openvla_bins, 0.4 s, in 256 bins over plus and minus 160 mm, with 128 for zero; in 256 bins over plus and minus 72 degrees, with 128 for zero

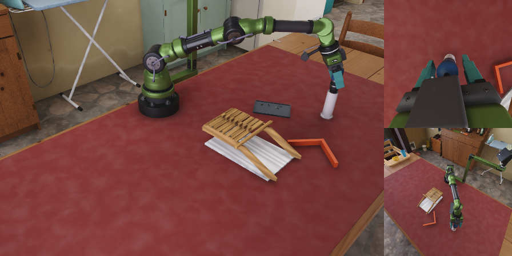R 546 -179 1314, 41 78 48, -7 55 -83, 64. Camera 771, 1 -82 -58

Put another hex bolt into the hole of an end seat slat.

122 117 121 128 128 128 175
